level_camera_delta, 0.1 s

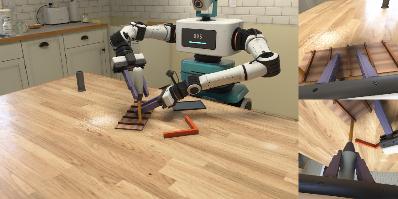R -45 372 1045, 33 70 -64, 89 0 46, 35. L -59 492 1183, -86 47 19, 22 0 97, 48. Base. Camera 1275, -1 35 94, 100 3 0

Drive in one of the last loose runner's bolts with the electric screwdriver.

R499508499501500500465 L502514500499501496500
